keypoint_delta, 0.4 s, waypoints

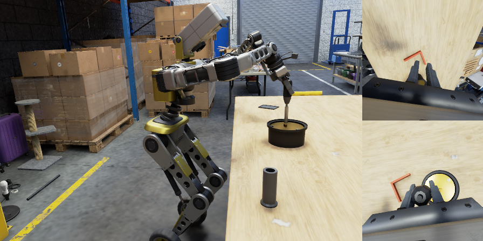R 478 243 1205, 49 87 -6, -12 0 -99, 34. L 480 193 1501, 38 90 -19, 81 -43 -40, 19. Base. Camera 467, -2 28 96, 100 6 0

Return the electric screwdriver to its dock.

R501478500497500491499500510 L500500500 B500500500
